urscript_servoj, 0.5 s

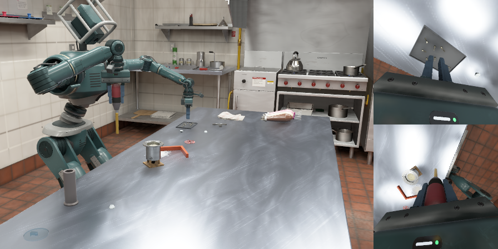R joints 93 65 -67 120 -75 111 -62, 361 -276 292, 0 0 -100, -87 -50 0, 36. L joints 108 82 -131 84 -85 68 21, 389 557 56, 0 -1 -100, 37 -93 1, 14. Torso joints 355. Base. Camera 1099 -1581 553, -31 92 -24, 95 32 1
servoj([1.6293, 1.1378, -1.1770, 2.0955, -1.3124, 1.9392, -1.0871]) # right
rq_move(172) # right
servoj([1.8893, 1.4394, -2.2815, 1.4646, -1.4801, 1.1833, 0.3713]) # left
rq_move(222) # left
set_torso([0.355])
set_base([0.000, 0.000, 0.0000])

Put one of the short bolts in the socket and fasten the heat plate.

servoj([1.6318, 1.1355, -1.1757, 2.0953, -1.3097, 1.9417, -1.0841]) # right
rq_move(255) # right
servoj([1.8885, 1.4397, -2.2819, 1.4636, -1.4794, 1.1819, 0.3698]) # left
set_base([-0.001, 0.008, -0.0001])
